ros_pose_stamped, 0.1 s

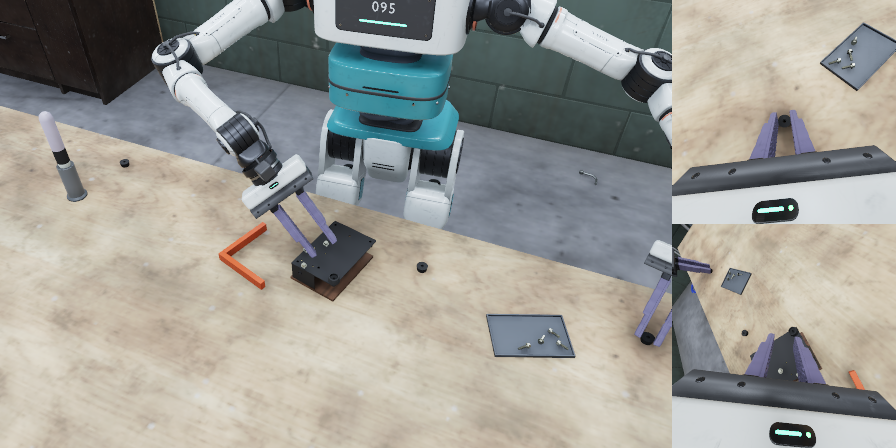R 525 -18 125, 10 61 -78, 53 -70 -48, 36. L 481 611 22, 54 -21 -82, -36 -93 0, 23. Base. Camera 1271 244 918, -70 -22 -68, -29 96 -1
right_pose: {position: {x: 0.5249, y: -0.0180, z: 0.1250}, orientation: {x: -0.911, y: -0.249, z: -0.137, w: 0.299}}
right_gripper: {position: 0.0360}
left_pose: {position: {x: 0.4812, y: 0.6110, z: 0.0216}, orientation: {x: 0.937, y: -0.174, z: 0.297, w: 0.055}}
left_gripper: {position: 0.0227}
base: {forward: 0.0000, left: 0.0000, turn_left: 0.000}

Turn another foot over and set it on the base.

right_pose: {position: {x: 0.5153, y: -0.0346, z: 0.1410}, orientation: {x: -0.917, y: -0.118, z: -0.087, w: 0.371}}
left_pose: {position: {x: 0.4811, y: 0.6113, z: 0.0215}, orientation: {x: 0.937, y: -0.174, z: 0.297, w: 0.055}}
left_gripper: {position: 0.0003}
